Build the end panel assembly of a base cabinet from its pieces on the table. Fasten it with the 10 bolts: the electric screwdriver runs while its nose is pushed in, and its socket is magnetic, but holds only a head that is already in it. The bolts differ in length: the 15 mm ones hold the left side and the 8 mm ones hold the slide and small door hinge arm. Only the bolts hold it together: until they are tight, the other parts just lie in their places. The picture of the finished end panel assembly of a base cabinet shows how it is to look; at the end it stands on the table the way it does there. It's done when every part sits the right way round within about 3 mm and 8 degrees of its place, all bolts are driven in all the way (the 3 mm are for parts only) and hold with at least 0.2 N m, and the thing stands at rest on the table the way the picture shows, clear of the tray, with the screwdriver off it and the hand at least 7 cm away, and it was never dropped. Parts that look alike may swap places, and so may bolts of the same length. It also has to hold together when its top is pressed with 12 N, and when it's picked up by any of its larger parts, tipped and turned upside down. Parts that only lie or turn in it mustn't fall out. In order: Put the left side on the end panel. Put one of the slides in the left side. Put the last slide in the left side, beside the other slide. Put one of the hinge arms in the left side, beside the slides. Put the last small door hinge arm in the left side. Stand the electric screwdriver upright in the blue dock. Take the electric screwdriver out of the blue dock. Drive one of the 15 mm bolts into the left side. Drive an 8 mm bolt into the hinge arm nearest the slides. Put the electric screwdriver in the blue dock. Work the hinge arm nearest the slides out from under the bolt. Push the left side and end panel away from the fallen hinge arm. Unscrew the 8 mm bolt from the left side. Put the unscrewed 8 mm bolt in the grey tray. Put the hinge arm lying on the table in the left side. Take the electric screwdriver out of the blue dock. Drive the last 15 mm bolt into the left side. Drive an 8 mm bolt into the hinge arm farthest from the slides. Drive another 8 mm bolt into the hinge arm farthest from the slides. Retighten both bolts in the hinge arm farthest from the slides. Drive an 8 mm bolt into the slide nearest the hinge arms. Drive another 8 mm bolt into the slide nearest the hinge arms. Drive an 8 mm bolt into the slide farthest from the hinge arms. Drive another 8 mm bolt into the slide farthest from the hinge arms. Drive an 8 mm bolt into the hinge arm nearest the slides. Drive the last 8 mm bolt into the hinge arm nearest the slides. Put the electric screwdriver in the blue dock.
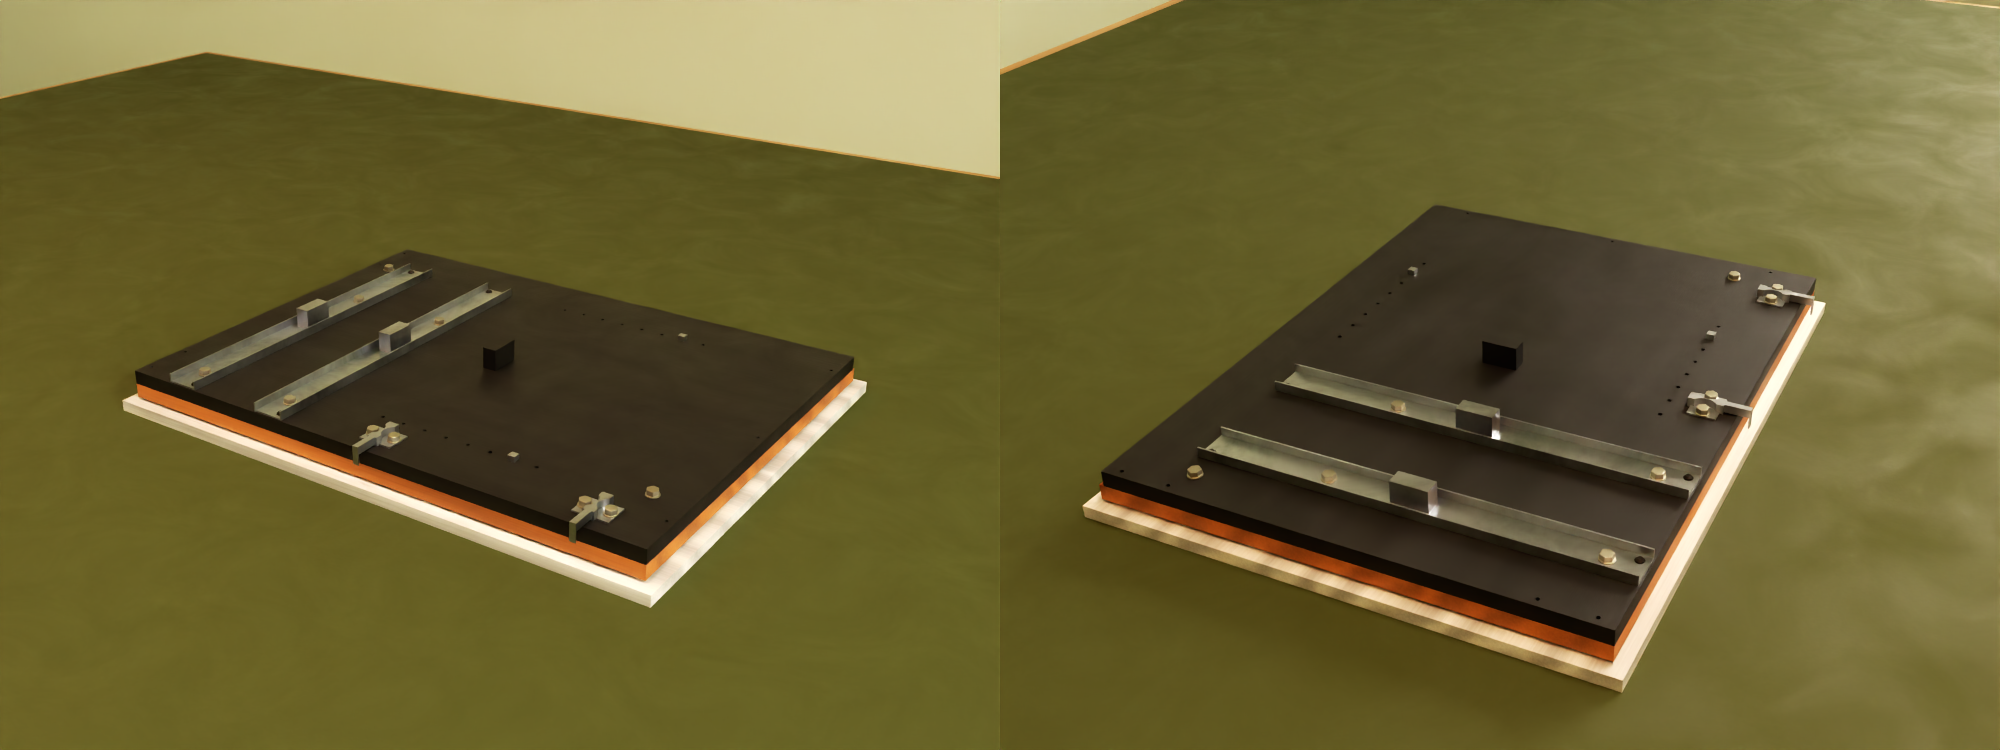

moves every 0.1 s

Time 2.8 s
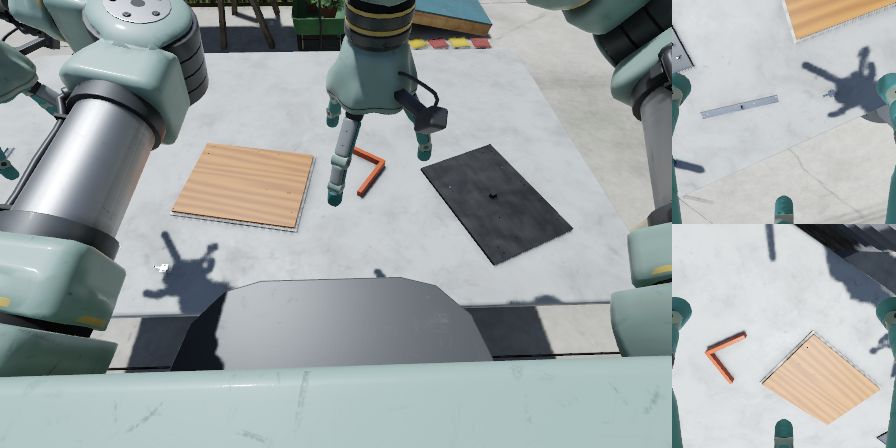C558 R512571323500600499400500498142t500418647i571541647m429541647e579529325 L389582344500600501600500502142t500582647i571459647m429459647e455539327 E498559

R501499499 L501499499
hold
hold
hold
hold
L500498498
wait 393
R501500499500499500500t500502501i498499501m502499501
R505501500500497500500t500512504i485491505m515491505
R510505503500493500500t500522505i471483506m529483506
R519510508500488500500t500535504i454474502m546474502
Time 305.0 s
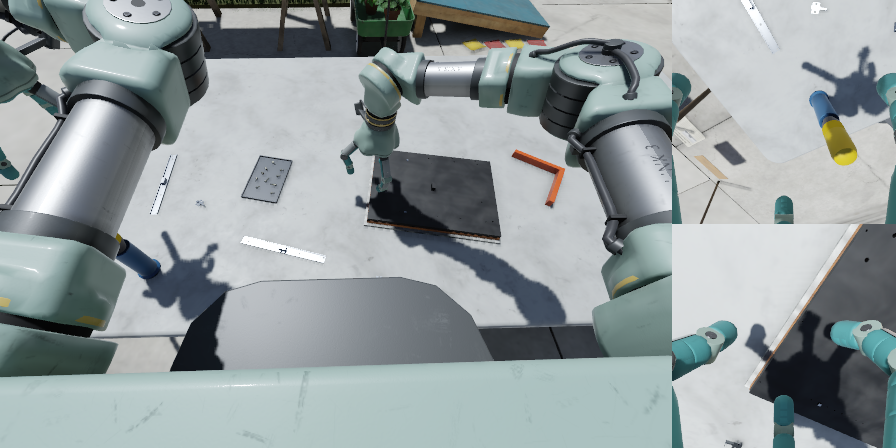C559 R517634368500600502599501487079t500452646i541524646m459524646e576554328 L383584343500600501600500503142t500582647i571459647m429459647e453541326 E498559

B502558500
B501551500
B501541500
B501529500
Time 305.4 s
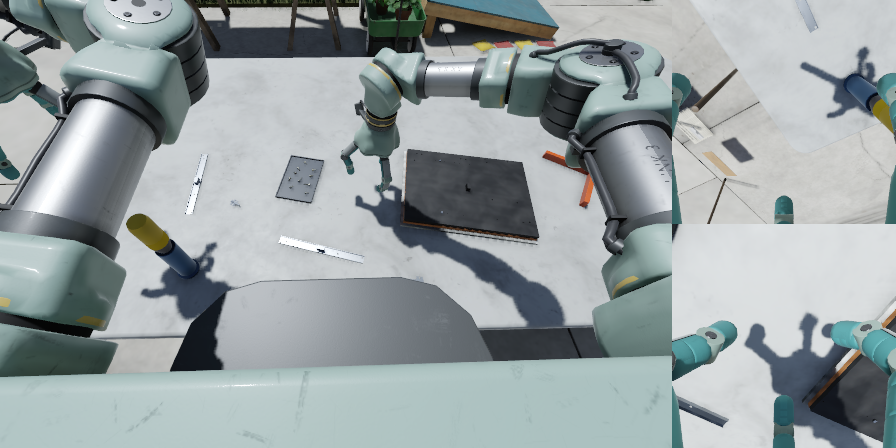C559 R523633368500600502599500487079t500452646i541524646m459524646e579553327 L389584343500600501600500503142t500582647i571459647m429459647e457540326 E498559

B500517500
hold
hold
hold
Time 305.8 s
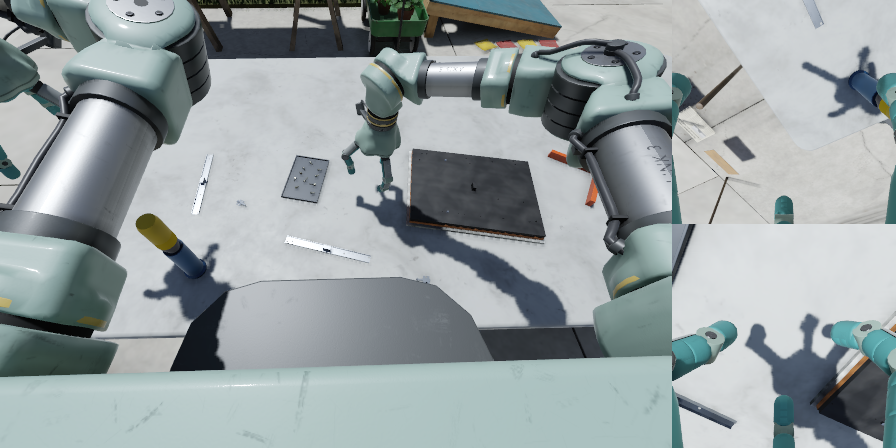C559 R523629367499600502599501487079t500452646i541524646m459524646e579549326 L389579342500600501600500503142t500582647i571459647m429459647e456536325 E498559

hold
hold
R498498499
hold
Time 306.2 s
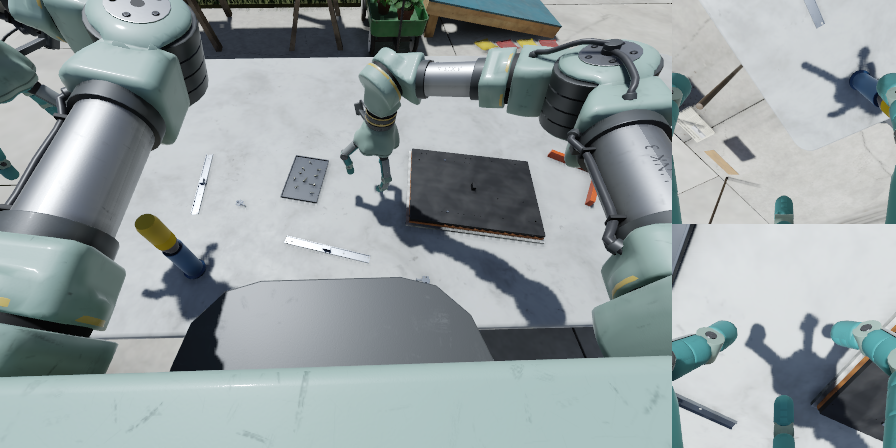C559 R522629367500600502599501487079t500452646i541524646m459524646e578549326 L388579342500600501600500503142t500582647i571459647m429459647e455536325 E498559

hold
hold
hold
hold
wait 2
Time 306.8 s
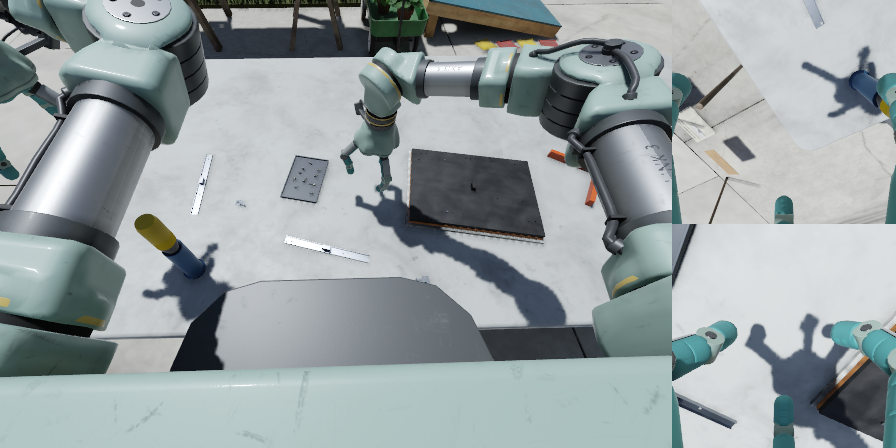C559 R522629367499600502599501487079t500452646i541524646m459524646e577549326 L388579342500600501600500503142t500582647i571459647m429459647e455536325 E498559

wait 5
L499498499500500501500
L498498498
L496497498500500502500
L494496498500500503500
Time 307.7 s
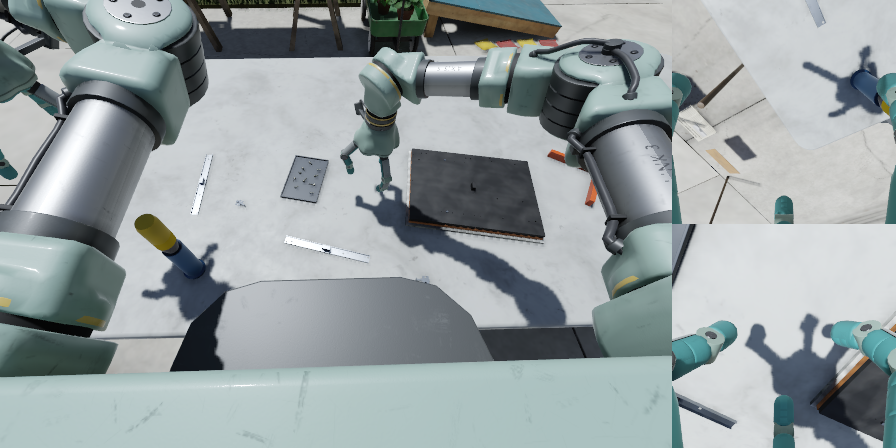C559 R522629367499600502599501487079t500452646i541524646m459524646e577549326 L388579342499600500600501503142t500582647i571459647m429459647e455537325 E498559

L492495498500500504500
L491494498500501505500
L490493498500501506500e496510501
L489493498500501507500
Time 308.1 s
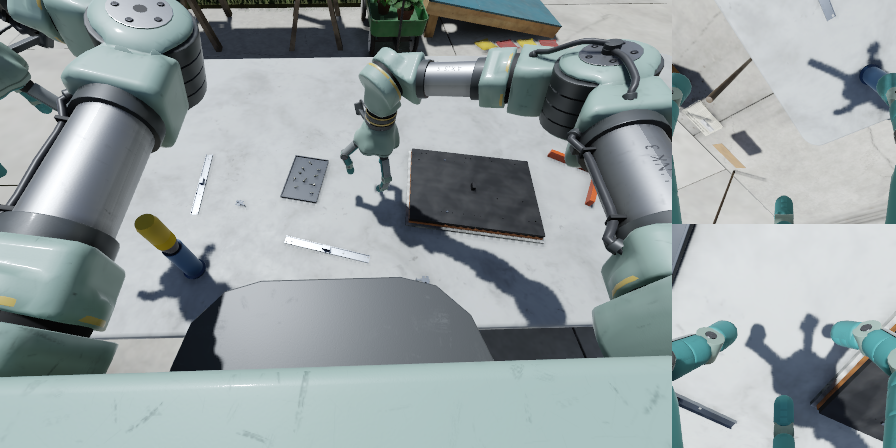C559 R522629367499600502599501487079t500452646i541524646m459524646e578549326 L385578342494600500600506502142t500582647i571459647m429459647e454538325 E498559

L487492498500501508500
L486491498500501508500
L485489498500502509500e495513501
L485488498500502510500
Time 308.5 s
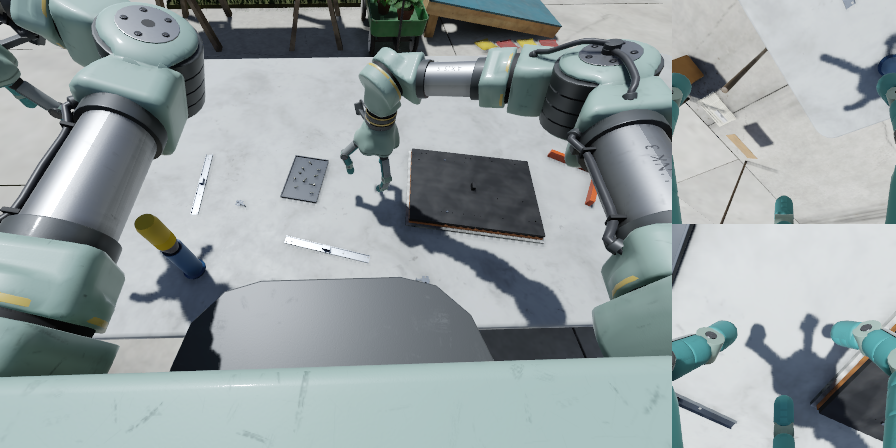C559 R522629367499600502599501487079t500452646i541524646m459524646e577549326 L380576341486599500599514501142t500582647i571459647m429459647e453541326 E498559

L484487498500503511500
L484486499500503512500e494518500
L484485499499503513500
L484483500498504514500
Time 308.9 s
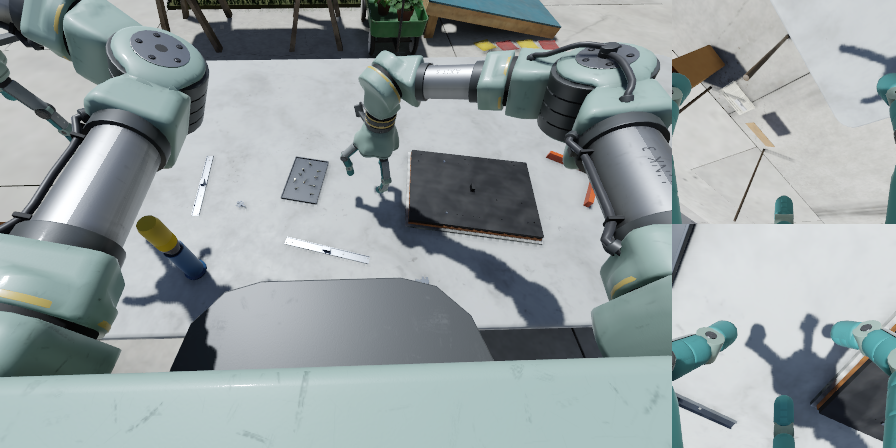C559 R521636367499600502599501486079t500452646i541524646m459524646e576555326 L374579342475597501597525498142t500582647i571459647m429459647e450552326 E498559

L484482501498505515500e493521499
L485481502498506516500
L487480503497506516500e492524499
L489479504496507517500
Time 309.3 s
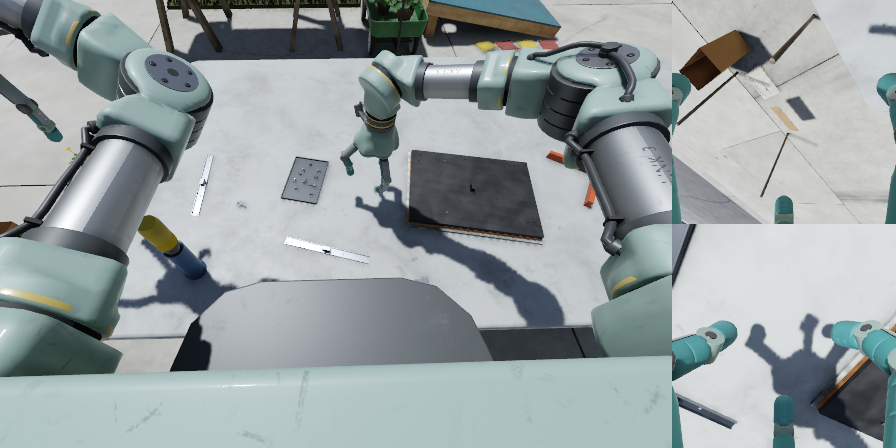C559 R521636367499600502599501486079t500452646i541524646m459524646e576555326 L369573343460591500591540492142t500582647i571459647m429459647e448558326 E498559

L490478506496508518500
L492477508495509519500e493525497
L495476510495509519500e492527495
L499477512494510520500
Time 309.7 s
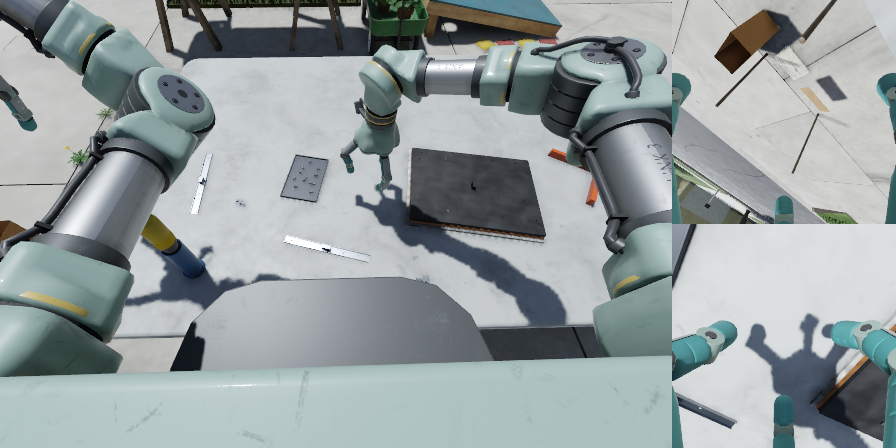C559 R522628367499600502599501487079t500452646i541524646m459524646e578548326 L367560344445584500582554484142t500582647i571459647m429459647e448558325 E498559

L502478515493511520500e492529494
L506480517492513521500
L510481520490514521500e491531492
L515483523490515522500
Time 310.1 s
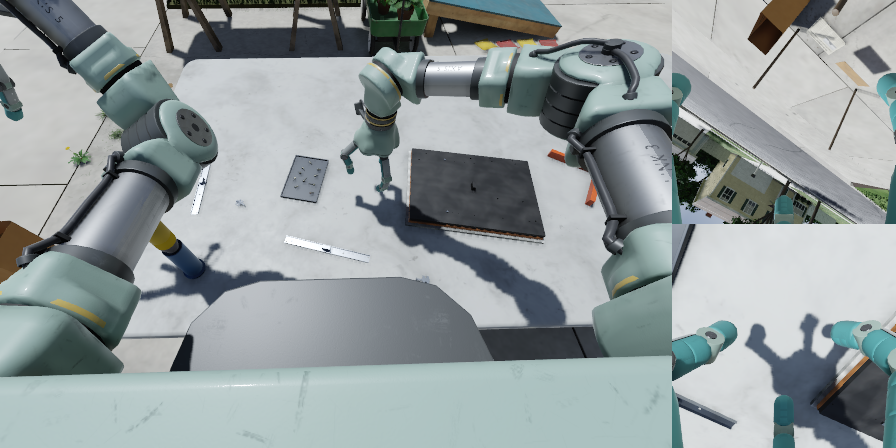C559 R522629367499600502599501487079t500452646i541524646m459524646e578549326 L367553350427568502564570468142t500582647i571459647m429459647e446567323 E498559

L519485526489516522500e491532489
L524489529490517522500e491533488
L529493534491519521500e489532488
L536497539494521520500e489532487
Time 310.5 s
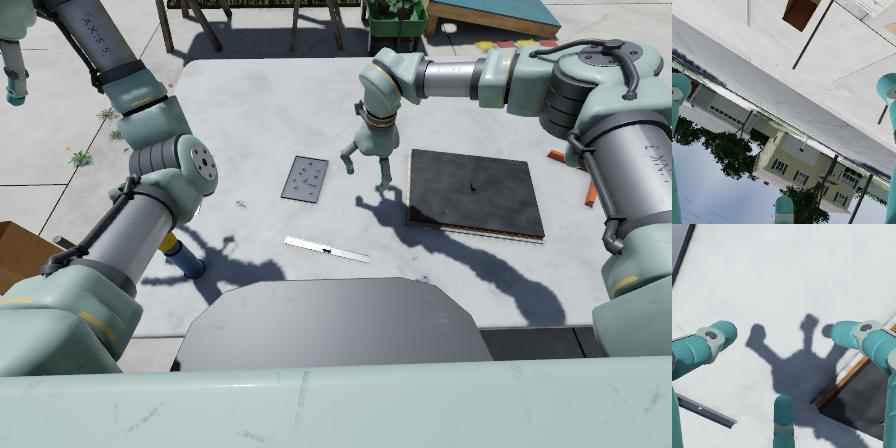C559 R521635367499600502599501486079t500452646i541524646m459524646e576555326 L372555359414550509540577451142t500582647i571459647m429459647e442583320 E498559

L542502545498524517500e487530486
L549506551504526513500e485527486
L554510553510528506500e483522487
L557513552514529499500e481517489
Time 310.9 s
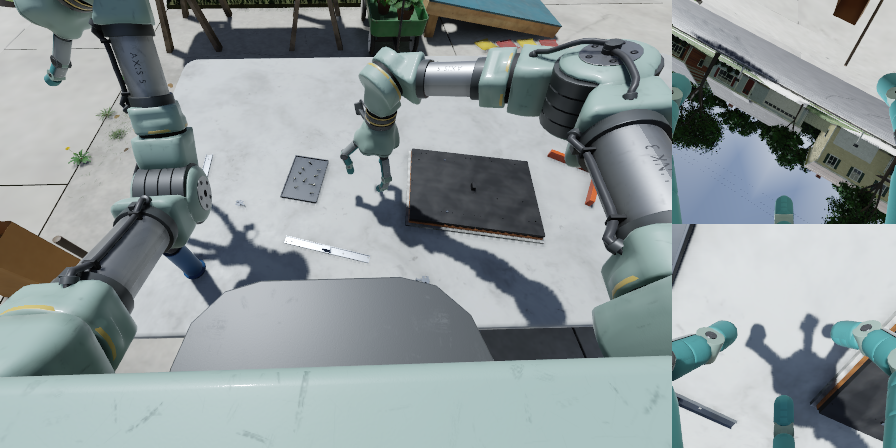C559 R522629367499600502599501487079t500452646i541524646m459524646e577549326 L387550374412536532514582445142t500582647i571459647m429459647e439586315 E498559

L558514548516530493500e480512491
L558516544516530487500e478509492
L559518540515530483500e475506492
L560520537513531480500e471504492
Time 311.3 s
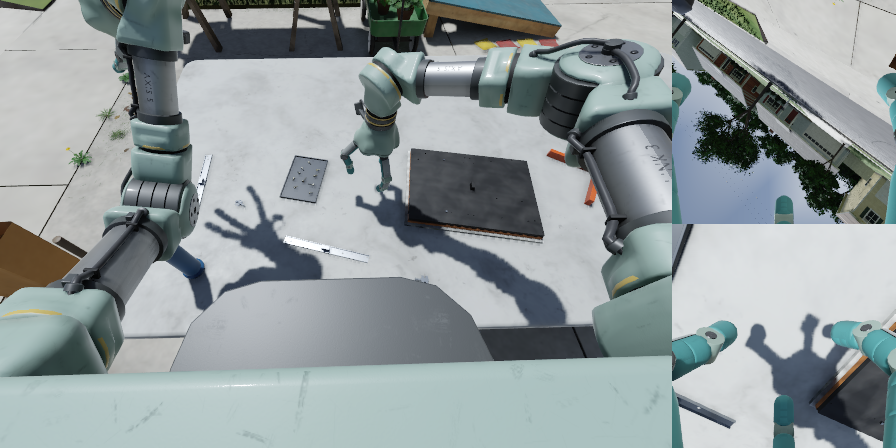C559 R522633368499600502599501487079t500452646i541524646m459524646e576553328 L404558391430535562507590456142t500582647i571459647m429459647e432593314 E498559

L563523533510534479500e465503490
L566527528507538478500e457503487
L565531521504541479500e450502482
L559532513502541482500e446501479
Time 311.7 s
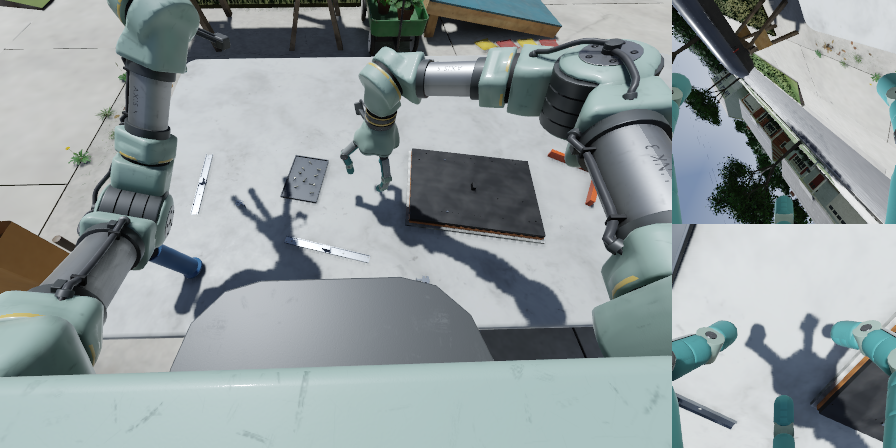C559 R522629367499600502599501487079t500452646i541524646m459524646e577549326 L426562400465540585510592461142t500582647i571459647m429459647e422591309 E498559

L549530506502538485500e445499476
L538526499502535488500e446497475
L529522494503532489500e448496473
L522517489504530490500e451494472
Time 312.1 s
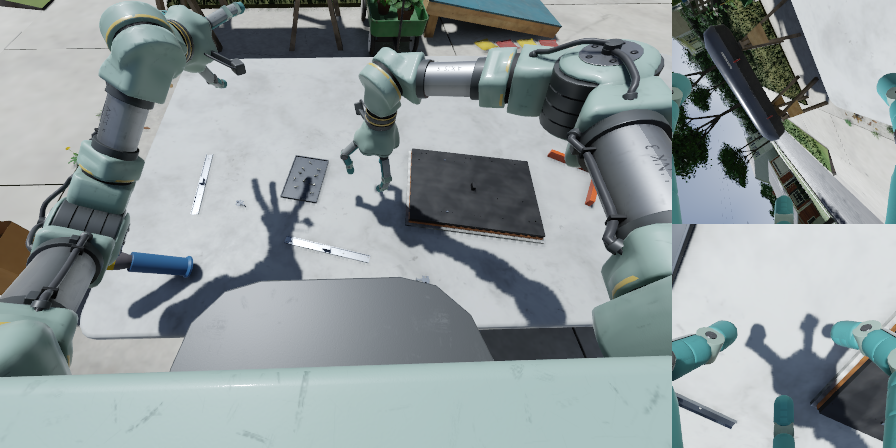C559 R522629367499600502599501487079t500452646i541524646m459524646e578549326 L440572402504541591508591459142t500582647i571459647m429459647e407591302 E498559

L516513485505527489500e453492471
L511509482506525488500e454491470
L506506479507523487500e456489469
L500502477507520486500e457487468
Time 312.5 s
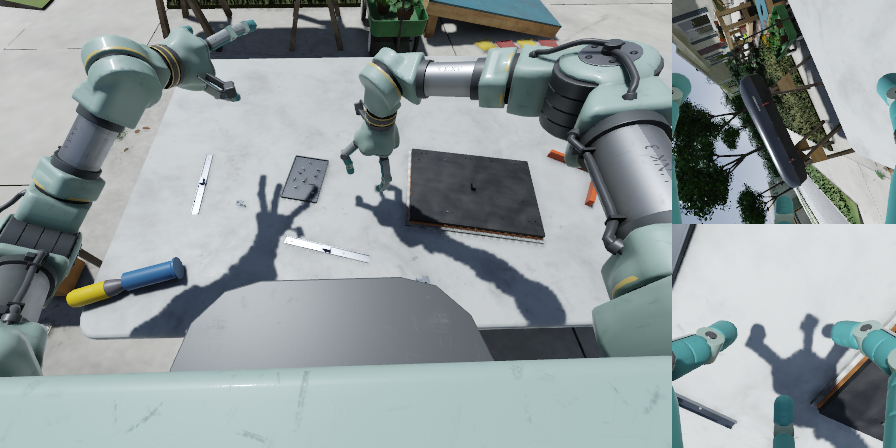C559 R522629367499600502599501487079t500452646i541524646m459524646e578549326 L446577397533534588507592462142t500582647i571459647m429459647e392589293 E498559

L494498475508517485500e459485466
L488494474508513484500e461482466
L481491474509510483500e462481465
L474488475509507482500
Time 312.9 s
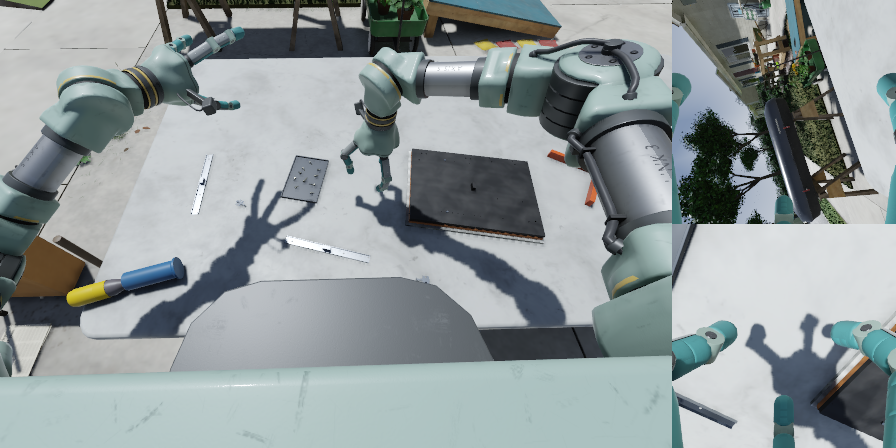C559 R522629367499600502599501487079t500452646i541524646m459524646e578549326 L444576390551521584517593467142t500582647i571459647m429459647e380584282 E498559

L467485476510503481500e466477464
L459483477510499480500
L451480478510495480500
L443479479511492481500e473471464
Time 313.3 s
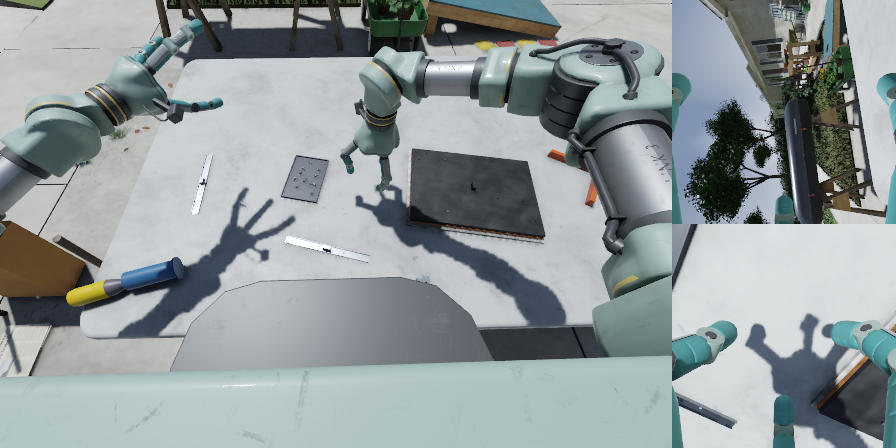C559 R522629367499600502599501487079t500452646i541524646m459524646e578549326 L432571383554502584535591476142t500582647i571459647m429459647e370577270 E498559

L436477480512488482500e475469465
L429475481513484484500e478468467
L425473481515481487500e482470469
L424470481517479491500e486474474
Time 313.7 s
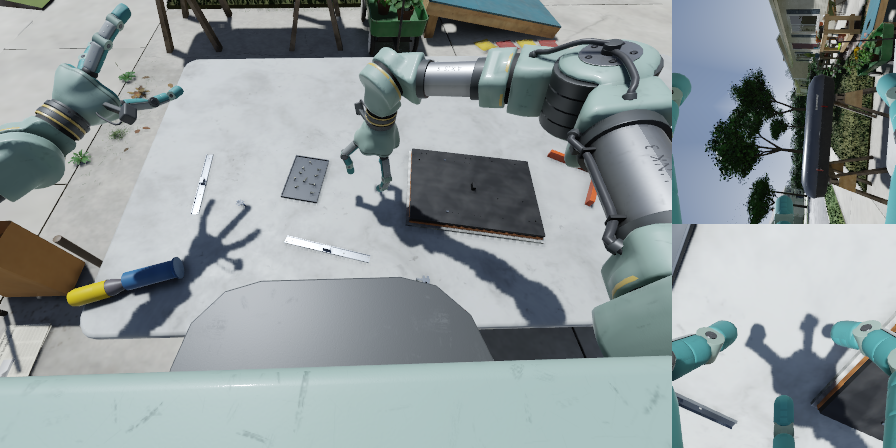C559 R522629367499600502599501487079t500452646i541524646m459524646e578549327 L411564378541482590552585493142t500582647i571459647m429459647e363568259 E498559

L429467481522479497500e490479481
L443462482528481505500e494486491
L467459485532487513500e499494504
L495460489534493520500e504501515
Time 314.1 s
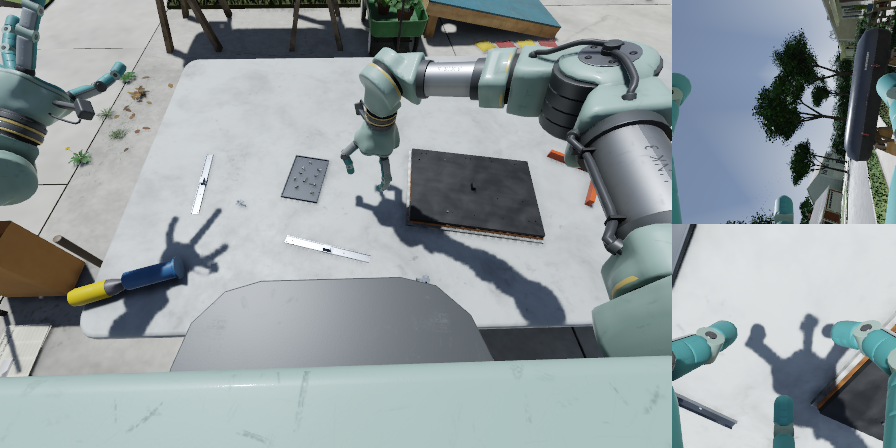C559 R522629368500600502599501487079t500452646i541524646m459524646e578549327 L393555374524463590552583520142t500582647i571459647m429459647e360562254 E498559

L520465492533500524500
L539471494531504526500e510507530
L551478494528507528500
L557484493527509529500e512504534
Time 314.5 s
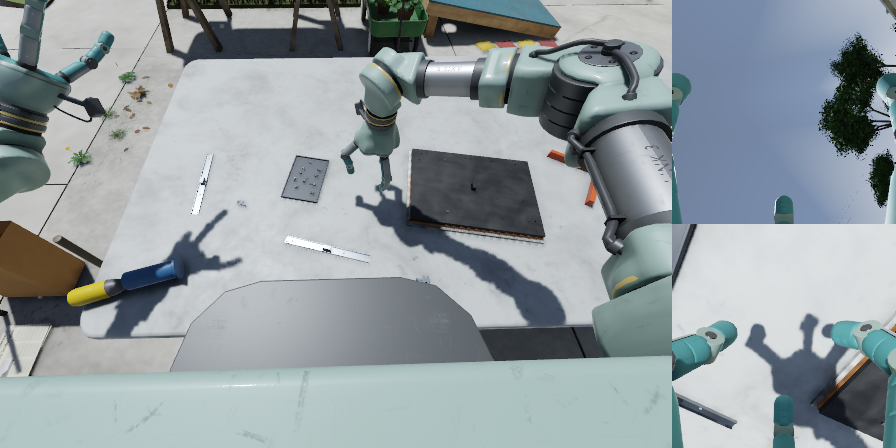C559 R522629368500600502599501487079t500452646i541524646m459524646e578549327 L400544371537441572528581552142t500582647i571459647m429459647e362563261 E498559

L560489492526511529500
L561495490525512529500e514499535
L562500490524513530500
L561505489523513530500
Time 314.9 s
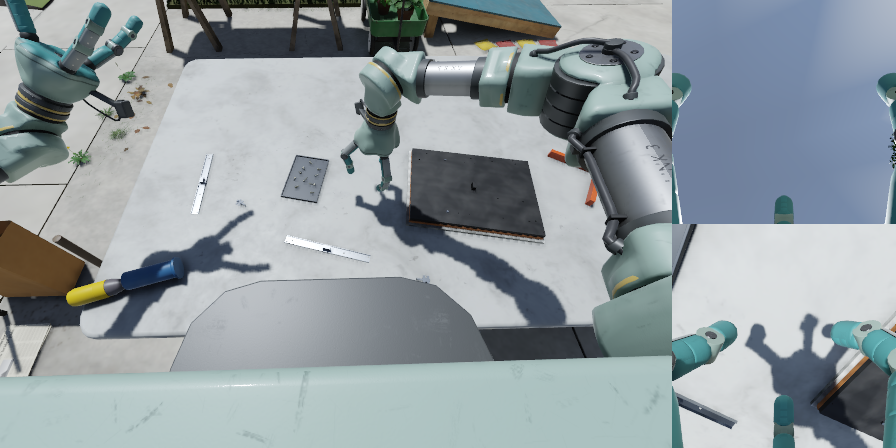C559 R522629367500600502599501487079t500452646i541524646m459524646e578549326 L418541368562440550512570570142t500582647i571459647m429459647e365563271 E498559

L559510488522514530500e516493534
L556515488521514531500
L552519488520514531500
L548523489519514531500
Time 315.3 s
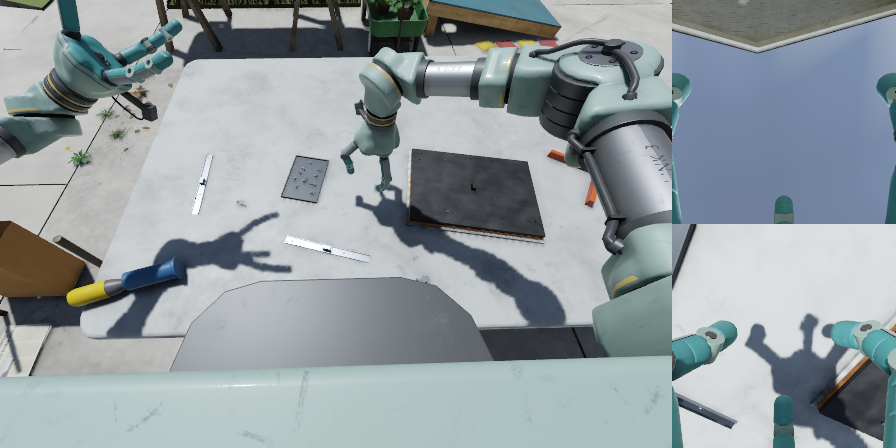C559 R522629367500600502599501487079t500452646i541524646m459524646e578549326 L434545364582452530504557582142t500582647i571459647m429459647e370561280 E498559

L542527490517515531500
L537529491516515531500
L532531493515514532500
L526532494514514532500
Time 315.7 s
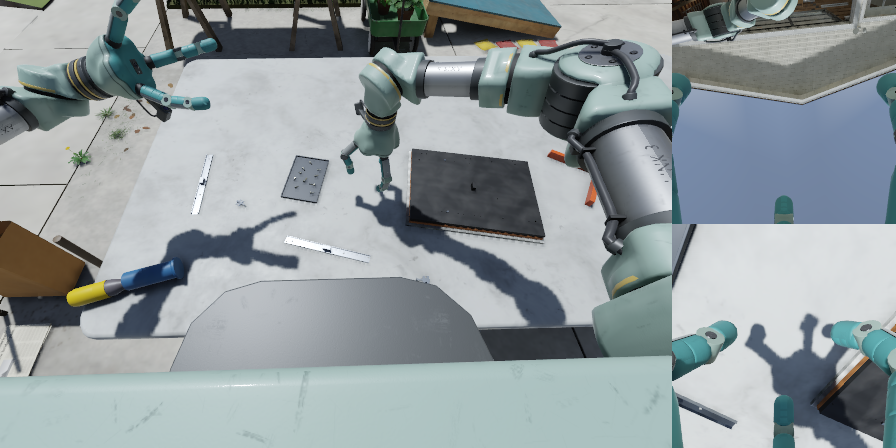C559 R522629367500600502599501487079t500452646i541524646m459524646e578549326 L447555361597477509501542591142t500582647i571459647m429459647e374558288 E498559

L520532496513513532500
L514531498512512531500
L509531500512512531500
L503529502511511531500
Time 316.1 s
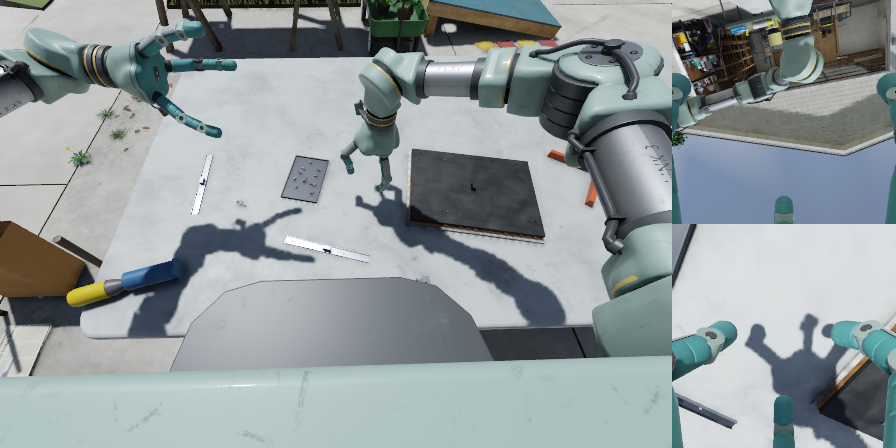C559 R522629367500600502599501487079t500452646i541524646m459524646e578549326 L453567360599513494502528596142t500582647i571459647m429459647e379552295 E498559

L498527504510510531500
L493525506509509530500
L489522507508508530500
L486519509508507529500
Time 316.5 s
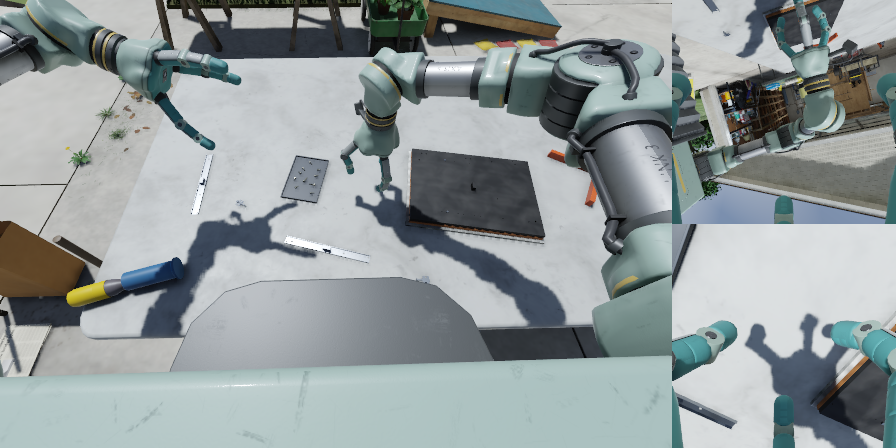C559 R522629367500600502599501487079t500452646i541524646m459524646e578549326 L452575361591540487505520598142t500582647i571459647m429459647e383545300 E498559

L482515510507506529500e519480516
L480512511507505528500
L477508511506504527500
L476504512505503526500
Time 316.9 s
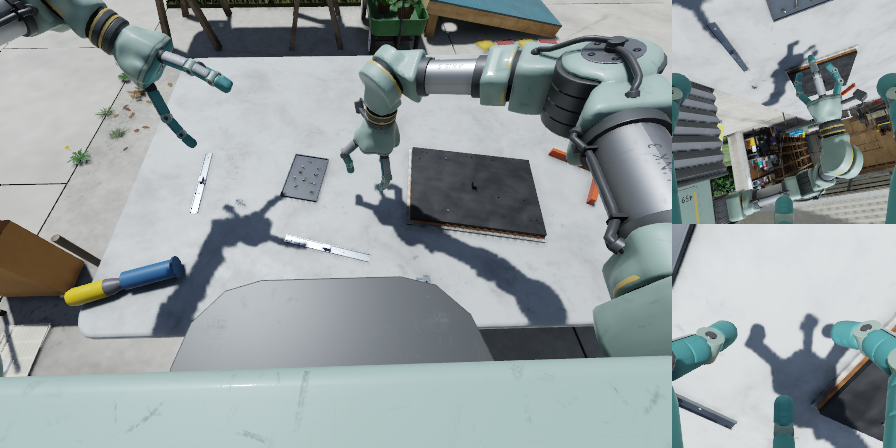C559 R522628367500600502599501487079t500452646i541524646m459524646e578548326 L445581365572568486506514599142t500582647i571459647m429459647e388537304 E498559

L474501512505503526500e517481512
L474499512505502525500
L474496511505501524500
L474495511504500522500
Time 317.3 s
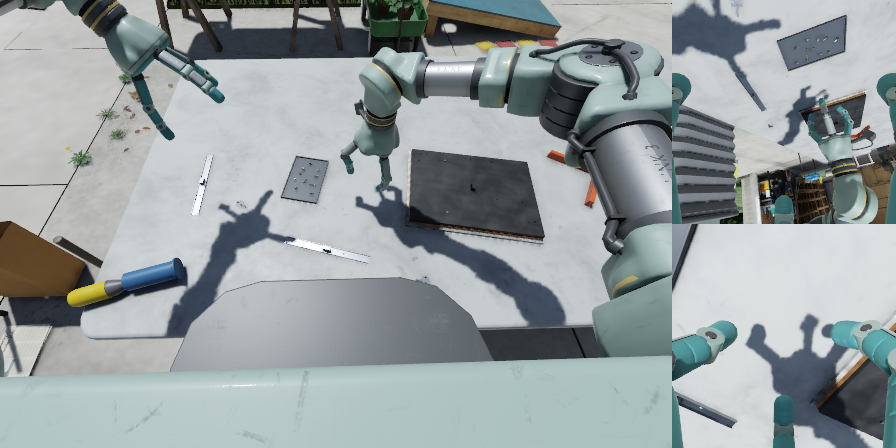C559 R521635367500600502599501486079t500452646i541524646m459524646e576554326 L435589370552585488505510599142t500582647i571459647m429459647e390538307 E498559

L474492511504500521500e516486509
L475490510504500520500
L476488509504500519500
L477487508504499518500
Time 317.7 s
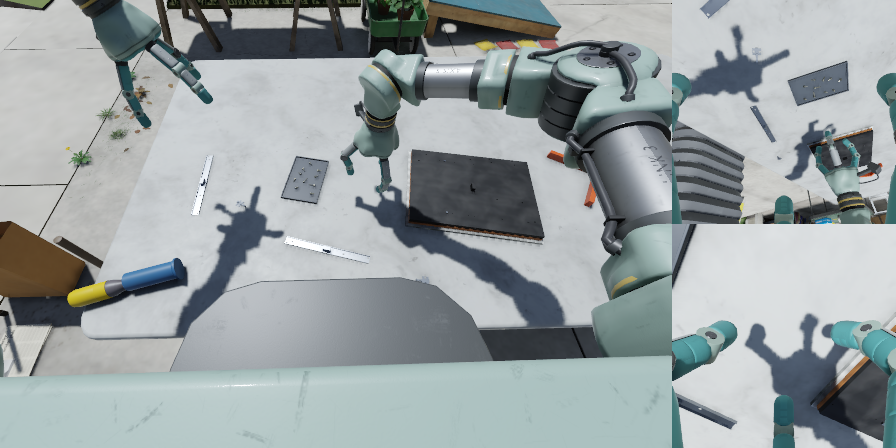C559 R521635367500600502599501486079t500452646i541524646m459524646e576555326 L426588373533594492503507600142t500582647i571459647m429459647e393533308 E498559

L478486508503498516500
L480486507503498515500e514490506
L481486506503498514500
L483486505503499513500
